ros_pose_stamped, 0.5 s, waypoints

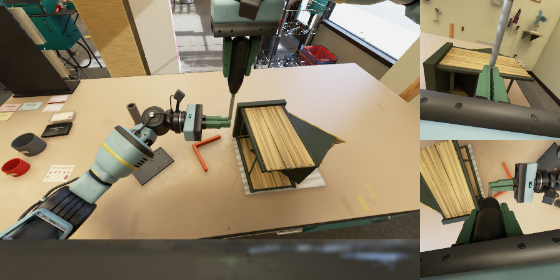R 517 -59 384, 1 1 -100, -12 99 1, 36. L 517 -49 219, -1 -100 0, -100 1 0, 3. Base. Head 0 52. Camera 179 0 568, 62 0 -79, 0 -100 0
right_pose: {position: {x: 0.5174, y: -0.0589, z: 0.3839}, orientation: {x: -0.059, y: 0.998, z: 0.003, w: 0.006}}
right_gripper: {position: 0.0358}
left_pose: {position: {x: 0.5174, y: -0.0495, z: 0.2190}, orientation: {x: 0.497, y: -0.504, z: 0.495, w: 0.503}}
left_gripper: {position: 0.0026}
base: {forward: 0.0000, left: 0.0000, turn_left: 0.000}
head: {pan: -0.001, tilt: 0.908}

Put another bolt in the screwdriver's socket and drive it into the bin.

right_pose: {position: {x: 0.5172, y: -0.0590, z: 0.3809}, orientation: {x: -0.055, y: 0.998, z: 0.003, w: 0.005}}
right_gripper: {position: 0.0259}
left_pose: {position: {x: 0.5166, y: -0.0494, z: 0.2216}, orientation: {x: 0.495, y: -0.502, z: 0.497, w: 0.505}}
left_gripper: {position: 0.0049}
base: {forward: 0.0000, left: 0.0001, turn_left: 0.000}
